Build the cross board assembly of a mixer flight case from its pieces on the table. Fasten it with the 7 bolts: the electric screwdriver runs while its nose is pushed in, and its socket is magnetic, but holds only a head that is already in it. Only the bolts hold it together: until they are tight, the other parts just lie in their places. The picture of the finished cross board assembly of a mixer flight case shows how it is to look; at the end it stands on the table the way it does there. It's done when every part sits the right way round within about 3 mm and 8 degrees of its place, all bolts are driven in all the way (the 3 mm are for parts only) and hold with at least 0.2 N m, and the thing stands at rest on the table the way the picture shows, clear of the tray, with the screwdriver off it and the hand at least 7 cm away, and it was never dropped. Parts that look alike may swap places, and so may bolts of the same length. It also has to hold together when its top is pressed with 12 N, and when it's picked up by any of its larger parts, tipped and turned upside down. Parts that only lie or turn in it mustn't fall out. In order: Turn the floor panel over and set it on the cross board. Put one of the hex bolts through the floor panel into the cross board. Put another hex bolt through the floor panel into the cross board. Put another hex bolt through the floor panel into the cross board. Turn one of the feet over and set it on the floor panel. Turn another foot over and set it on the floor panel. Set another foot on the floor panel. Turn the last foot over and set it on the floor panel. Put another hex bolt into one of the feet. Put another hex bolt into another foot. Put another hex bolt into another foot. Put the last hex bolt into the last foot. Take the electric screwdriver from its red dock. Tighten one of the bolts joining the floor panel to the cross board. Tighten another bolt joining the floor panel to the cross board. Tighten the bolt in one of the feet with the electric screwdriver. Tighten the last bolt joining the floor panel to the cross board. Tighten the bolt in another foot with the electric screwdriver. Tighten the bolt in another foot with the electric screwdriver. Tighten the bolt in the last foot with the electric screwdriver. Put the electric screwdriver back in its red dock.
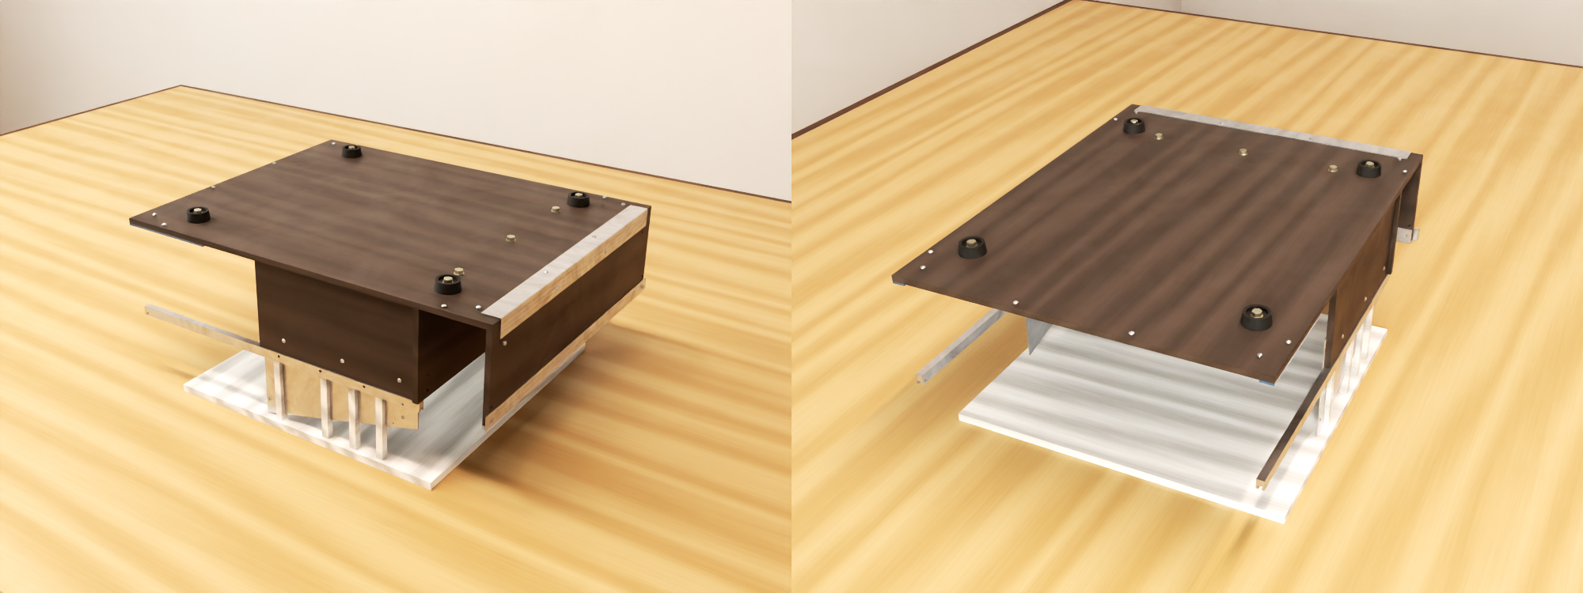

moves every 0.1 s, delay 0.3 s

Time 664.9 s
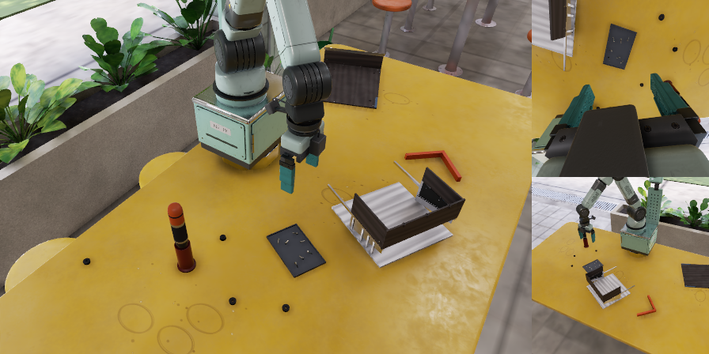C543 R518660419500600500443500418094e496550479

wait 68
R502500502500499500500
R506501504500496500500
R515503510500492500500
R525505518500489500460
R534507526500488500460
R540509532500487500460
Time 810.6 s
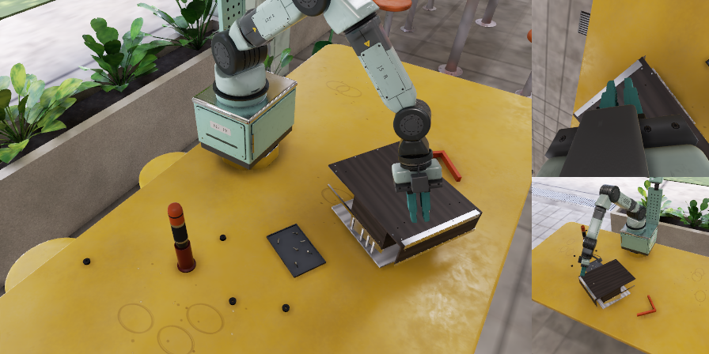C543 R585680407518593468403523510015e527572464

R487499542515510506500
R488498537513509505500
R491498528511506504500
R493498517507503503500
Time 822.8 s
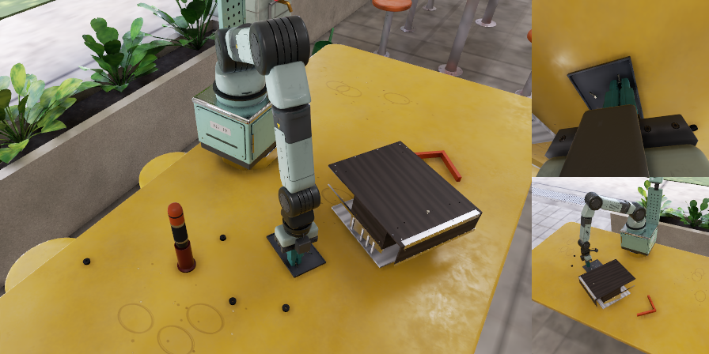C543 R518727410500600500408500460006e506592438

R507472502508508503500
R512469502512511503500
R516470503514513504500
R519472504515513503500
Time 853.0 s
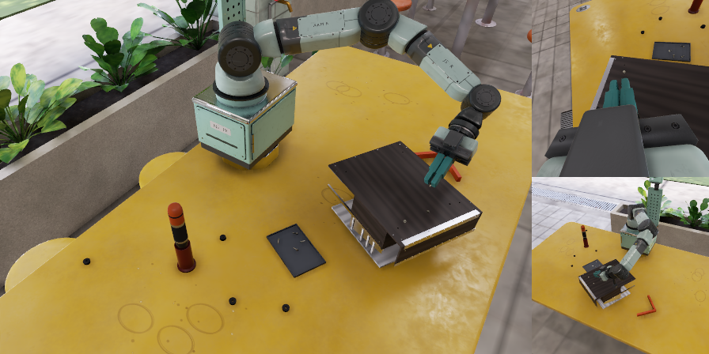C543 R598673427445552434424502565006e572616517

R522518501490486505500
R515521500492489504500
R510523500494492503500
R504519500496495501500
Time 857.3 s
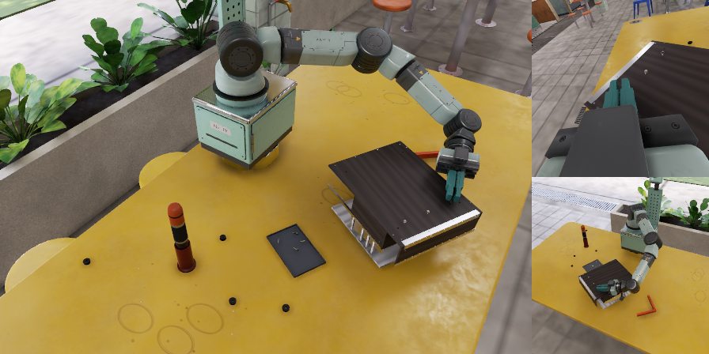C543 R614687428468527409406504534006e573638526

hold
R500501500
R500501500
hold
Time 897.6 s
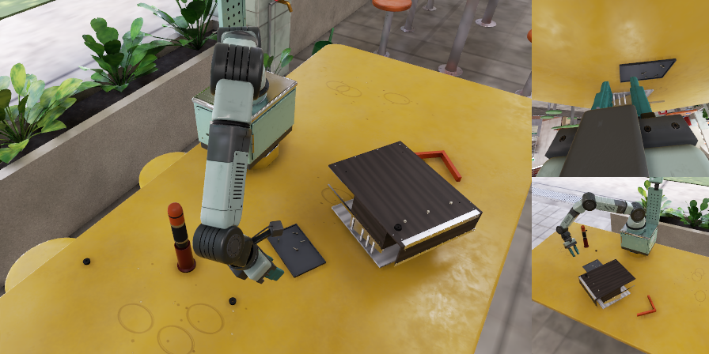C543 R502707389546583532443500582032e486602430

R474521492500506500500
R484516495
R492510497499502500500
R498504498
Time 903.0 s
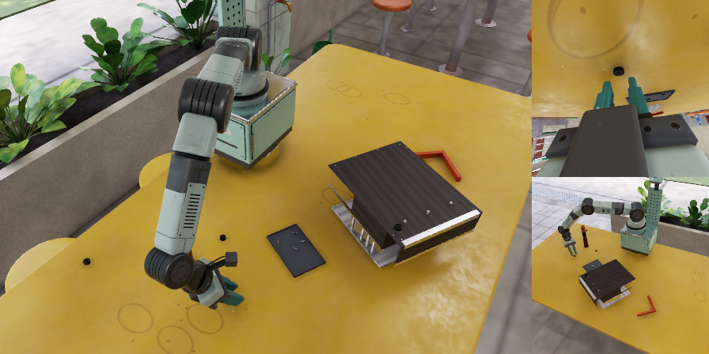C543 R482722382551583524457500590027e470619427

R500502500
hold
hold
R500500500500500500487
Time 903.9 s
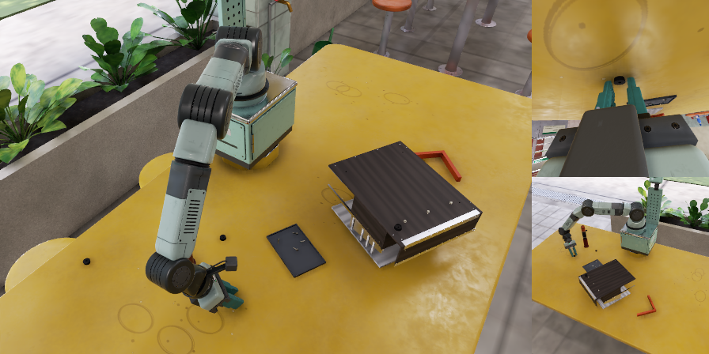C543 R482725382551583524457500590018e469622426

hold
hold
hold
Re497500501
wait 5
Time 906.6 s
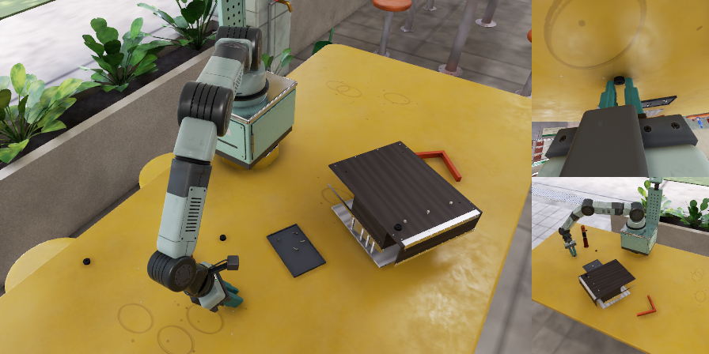C543 R482725382548585522457500590017e470620426

R501501500491499519500
R501501500492500518500
R502502500492500518500
R501502501493500515500
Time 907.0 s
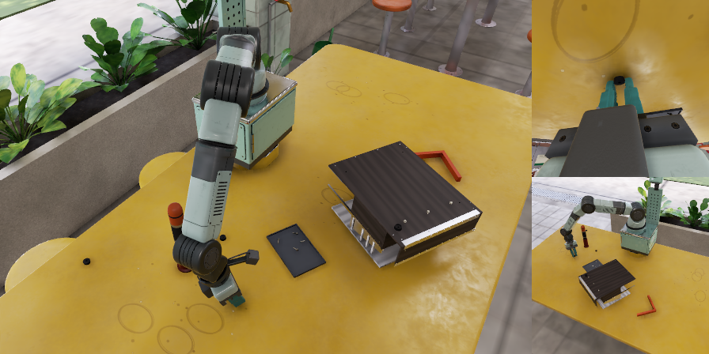C543 R483726383526596512457500590017e483609428

R503502501
R504501502
R505502502
R506502503500500500500
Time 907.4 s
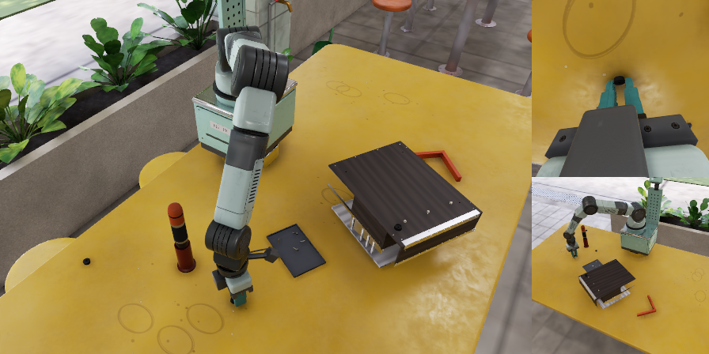C543 R483726383502600501457500590017e498604431

R506503503
R505503503
R504502502
R504502502
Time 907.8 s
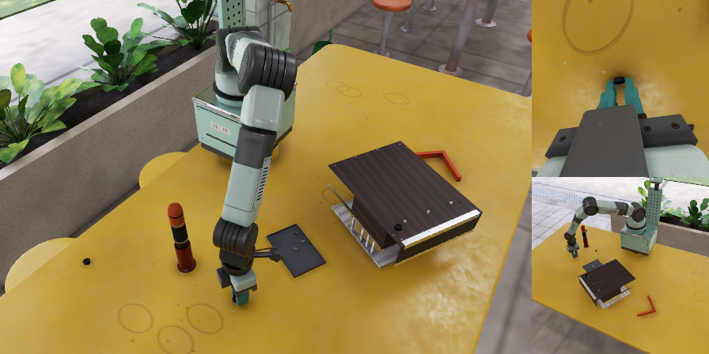C543 R484726383500600500457500590017e500603432

R505502502
R504503502
R504504502
R504504502501500499514
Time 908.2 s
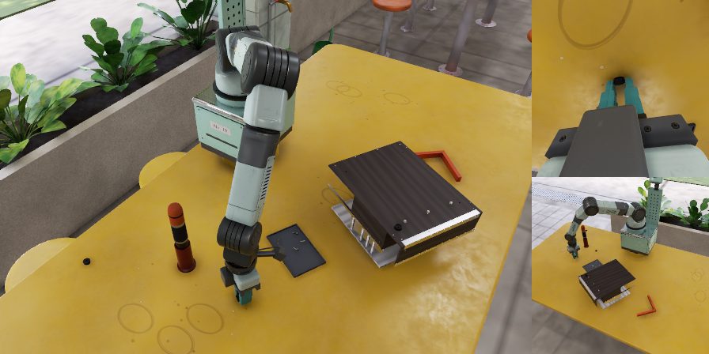C543 R486727384500600499457500590017e501603432

R503503502501500499509
R501502501
R500502501500500500500
hold
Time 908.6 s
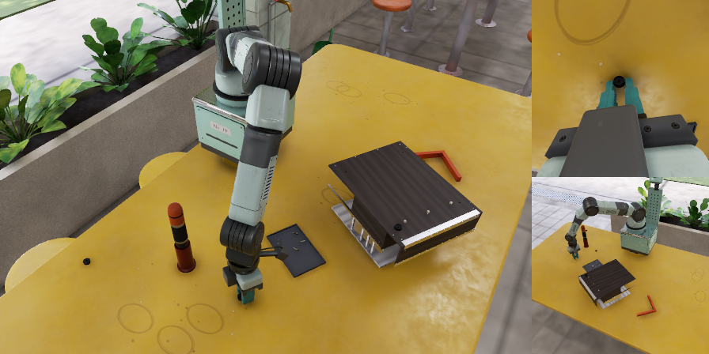C543 R488727385500600500457500590018e502603432

hold
hold
hold
hold
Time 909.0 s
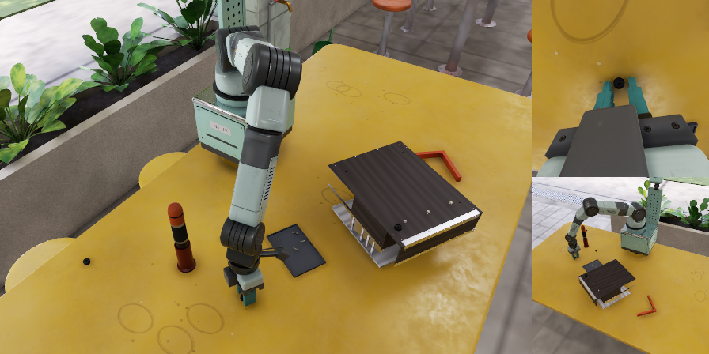C543 R488728385500600500457500590027e502604432

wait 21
R499499499
R499498499
hold
R500500500500500500473
R500500501
hold
hold
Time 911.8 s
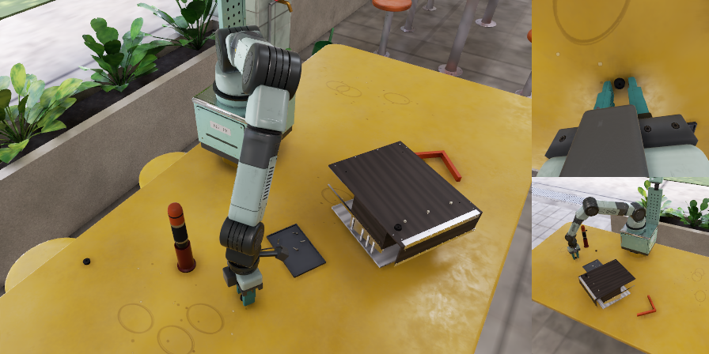C543 R488727385500600500457500590027e502604432

hold
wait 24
R501495501500499500500
R503489502
R508480508500497500500
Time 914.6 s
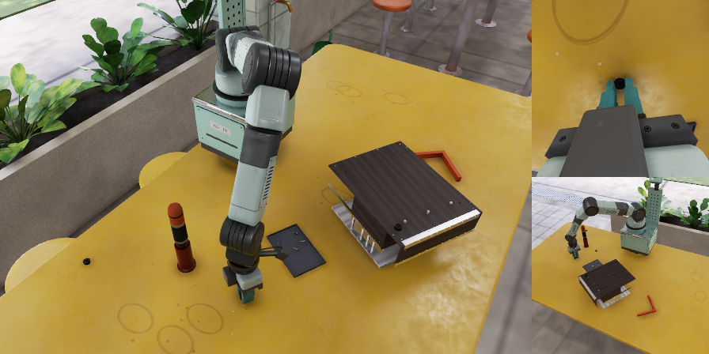C543 R488727385500600500457500590017e502603432

R515473516500495500500
R523470525500493500500
R528472531501493500500
R531474535501493500500
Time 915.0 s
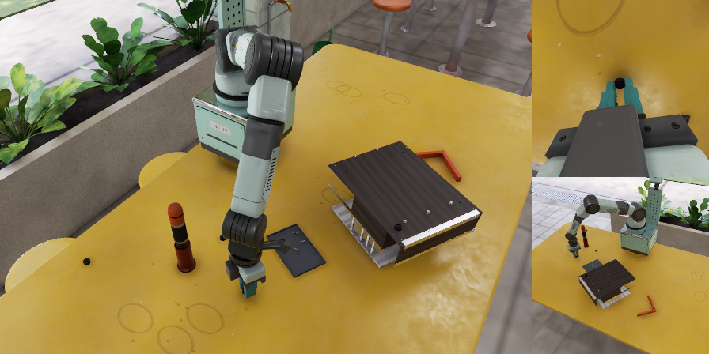C543 R490721387500600500454500589017e503599434

R531477535500494500500
R532478536500494500500
R533479536501494500500
R532480536501494500500
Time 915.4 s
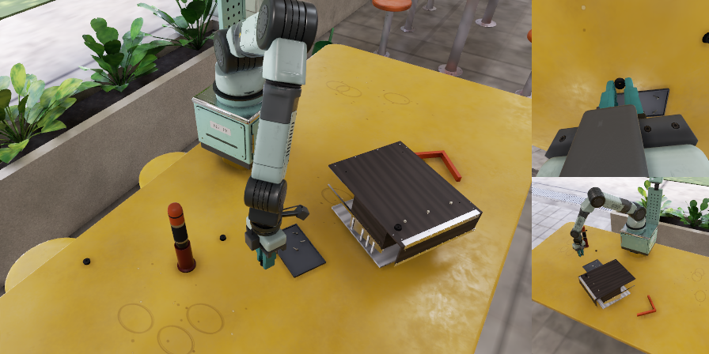C543 R501710400500600500446500584017e509585443

R533481536500494500500
R534481537500493500500
R533482537501494500500
R534483538501494500500
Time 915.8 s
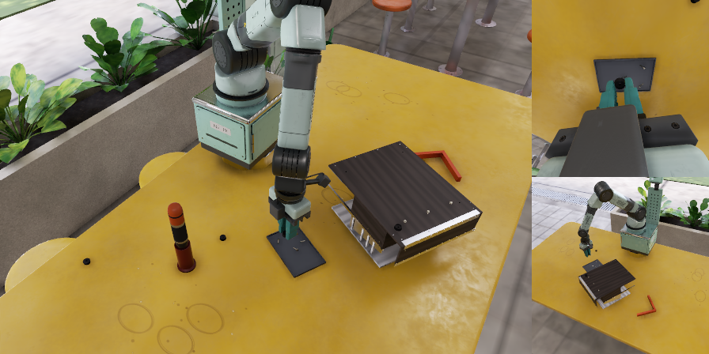C543 R515701415500600500439500579017e516574455

R533484537500494500500
R534484538500493500500
R534485538501493500500
R535487538501493500500
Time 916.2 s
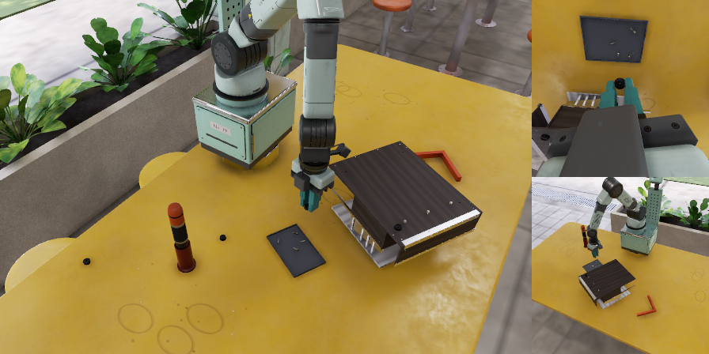C543 R529694431500600500432500573017e522565469

R534489538500493500500
R532493536500493500500
R529497532500493500500
R523504525501493500500
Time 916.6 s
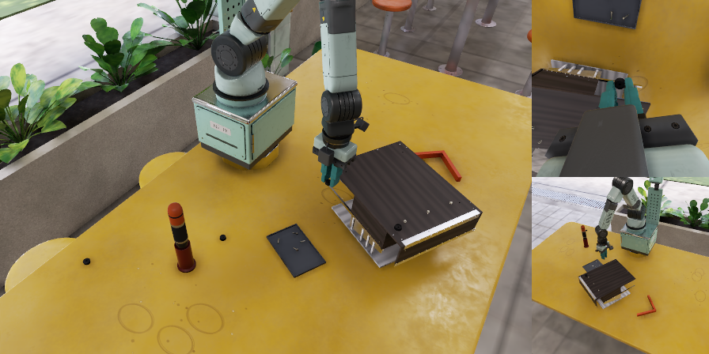C543 R543688447500600500425500566017e527560484

R515509516500495500500
R508511509
R503509504500499500500
R500505500
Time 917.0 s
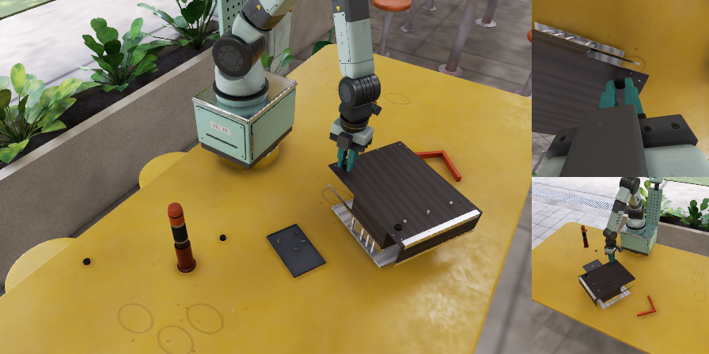C543 R553688459500600500419500558017e531559494

hold
R500500500
hold
hold
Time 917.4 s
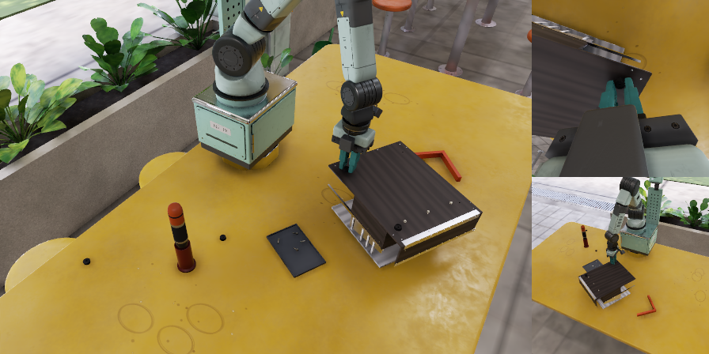C543 R555691461500600500418500557017e534561494

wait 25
R500501500
R500502500
R500503500
R500503500
R500502500
R500502500
hold
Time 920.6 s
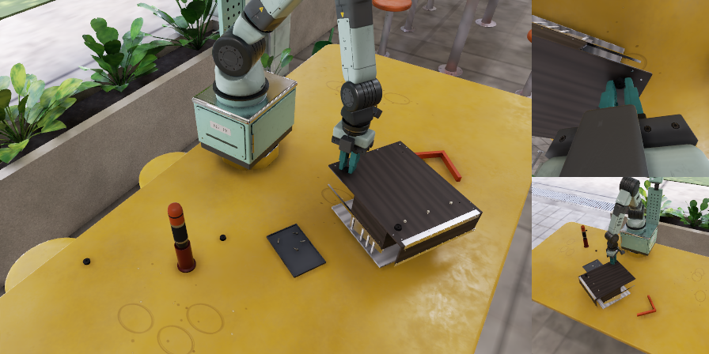C543 R555692461500600500418500557017e534561493

hold
hold
hold
hold
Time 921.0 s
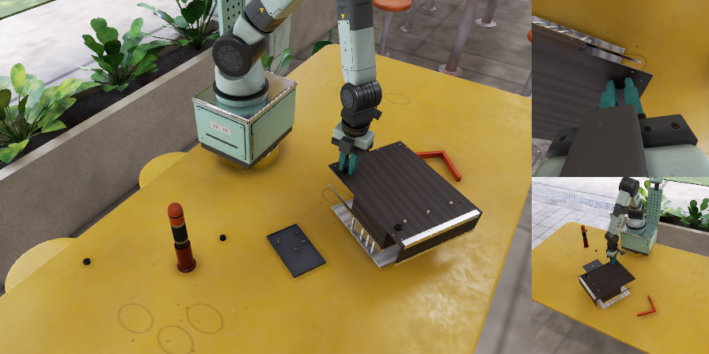C543 R555693461500600500418500557017e535562493

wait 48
R500500500500500500515
R500500500500500500509
hold
hold
hold
hold
R500499499
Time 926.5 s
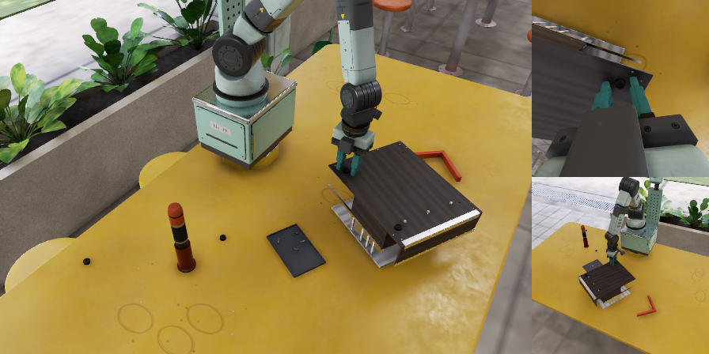C543 R555693461500600500418500557031e535562493

R498494497500501500500
R493490492500503501500
R482490482499507502500
R472494473499511502507
R463501467499514502500
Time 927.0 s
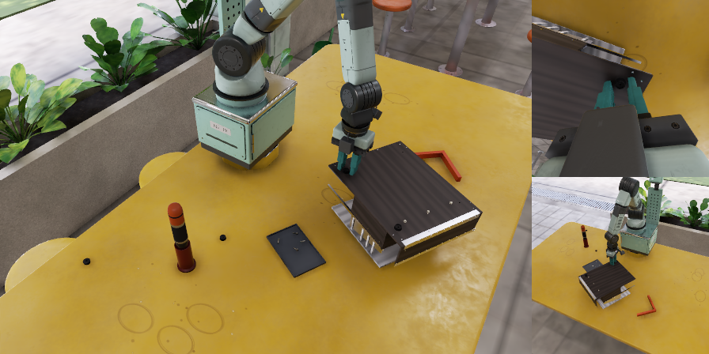C543 R554692460500600500418500558026e534561493

R458508466499515502500
R455513467499516502500
R453516470499516502500
R452518474499516502500
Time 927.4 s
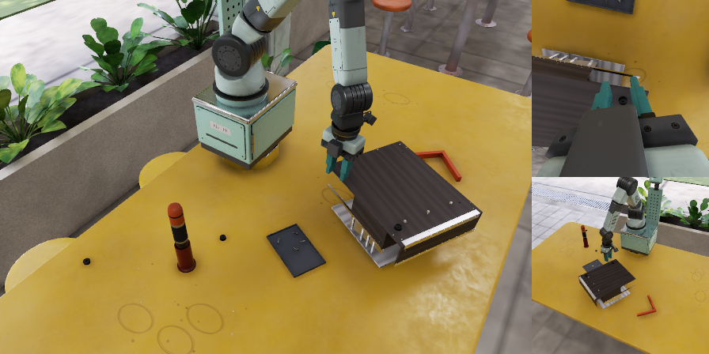C543 R544689450497600499427499568033e531560489

R451518477500516501500
R450518480500516500500
R448519483499517500500
R449519488500517500500
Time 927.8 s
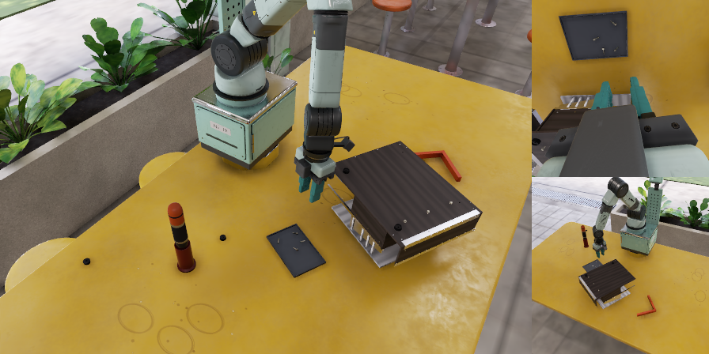C543 R527695438494600499442498582033e527565475

R447520490500518499500
R448521494499518499500
R449522497499518498500
R452523500499517497500
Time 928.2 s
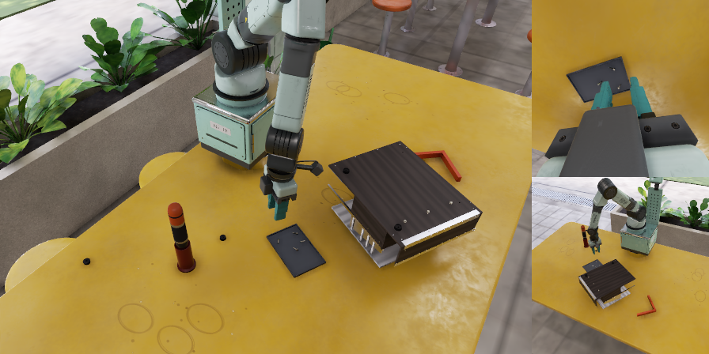C543 R504703430494600501466497594033e516569460

R457524502499516497500
R465524503499514498500
R475521503499510499500
R485515502499506499500
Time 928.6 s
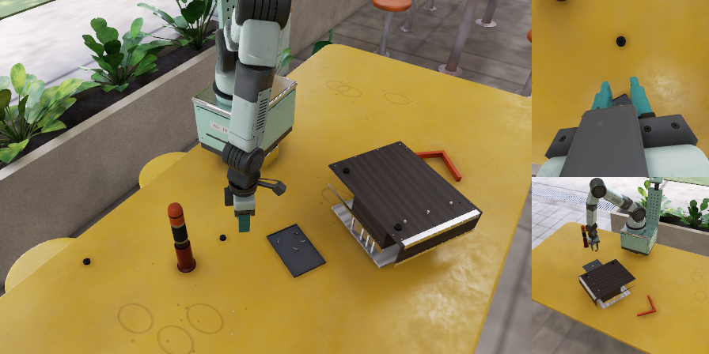C543 R485711428497600501488499599033e495575446

R492509501500503499500
hold
hold
R500500500
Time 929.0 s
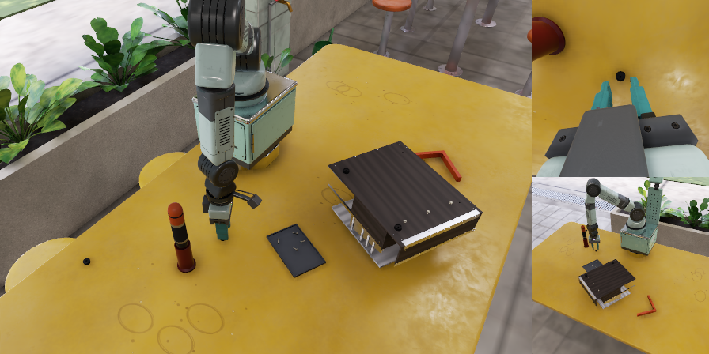C543 R471721429500600500507500600033e476582440

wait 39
R500500500500500500495
R500502500
R500505500
R500509501
R500511500
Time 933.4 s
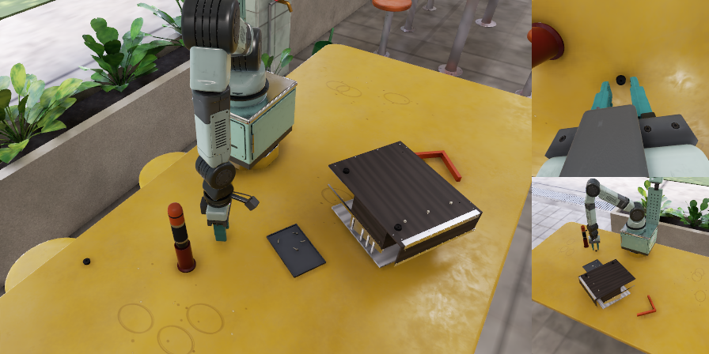C543 R471722429500600500508500600033e474583440

R500510500
R500506500
R500503500
hold
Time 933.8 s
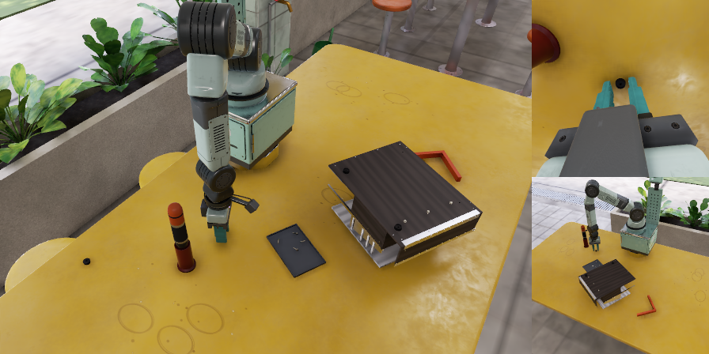C543 R471725429500600500508500600028e472586438

hold
R500500500500500500473
hold
hold
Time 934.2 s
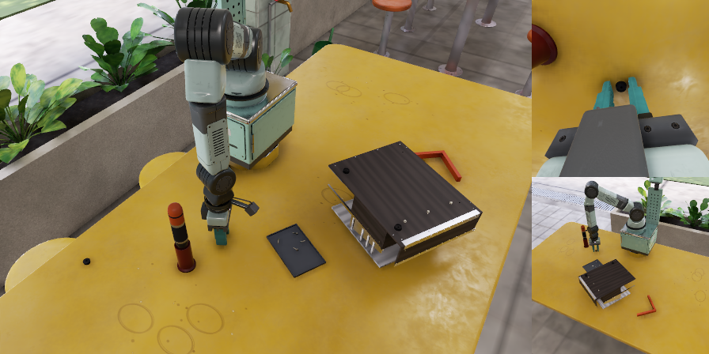C543 R470727429500600500508500600028e471587437

hold
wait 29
R501495500
R503488499499499500500
R510476496499497499500
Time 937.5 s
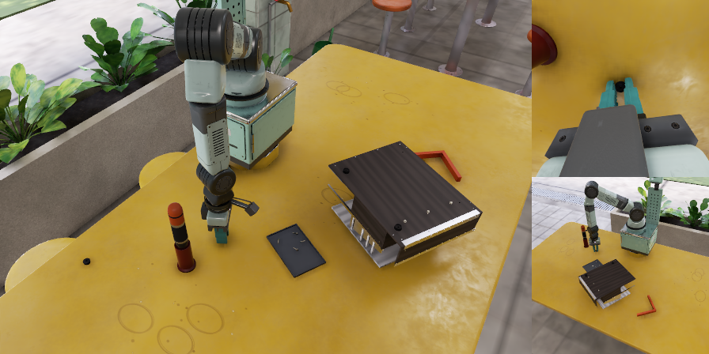C543 R470727429500600500508500600017e471587437

R518466492499495498500
R528461488499492498500
R535463487499489498500
R542468488499487497500
